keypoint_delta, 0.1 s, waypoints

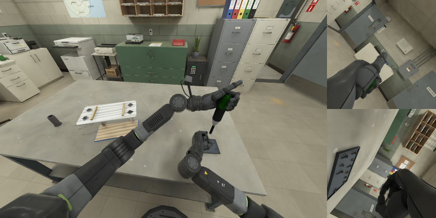R 240 495 329, 93 21 29, -30 0 95, 0, tips 18 41 106, 19 53 108, 7 44 69, -10 42 61, -22 40 55. L 269 233 289, 73 -7 -68, -67 8 -74, 0, tips 66 -95 79, 21 -45 81, 5 -42 79, -11 -39 78, -29 -47 78. Base. Head 7 38. Camera 1378, -1 65 76, 100 1 0

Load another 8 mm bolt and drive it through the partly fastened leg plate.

R501499500502502496499503505t500501499i500498499m500500500r500500499l500500499 L508527494497502497503502503t498499500i501499496m501499495r500500496l500500499 B500500500 E502500
